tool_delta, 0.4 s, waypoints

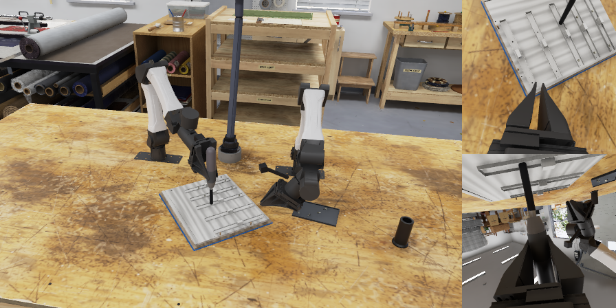R -52 664 1035, 56 29 -78, 81 0 58, 31. L 120 725 977, -55 83 9, 13 -2 99, 10. Camera 798, 1 49 87, 100 -2 0

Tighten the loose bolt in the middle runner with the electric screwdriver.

R500500500500499500496 L428508466509476483500
